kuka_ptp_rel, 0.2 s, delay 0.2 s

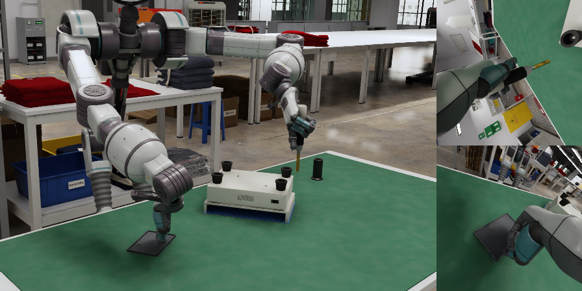R joints 90 10 -85 26 101 -103 -140, 793 -157 24, -2 -4 -100, -92 39 0, 0, tips 24 50 133, 28 66 135, 9 54 85. L joints 107 62 -96 108 28 -52 -8, 832 378 315, 61 64 -46, -62 75 23, 0, tips 85 -118 98, 31 -50 99, 7 -51 90. Torso joints 499. Base. Camera 2148 -722 715, -85 47 -26, 48 88 3

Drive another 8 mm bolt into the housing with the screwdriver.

R: PTP_REL {A1 0.04, A2 -0.01, A3 0.04, A4 -0.02, A5 -0.02, A6 -0.05, A7 0.00}
R: GRIP(0.6)
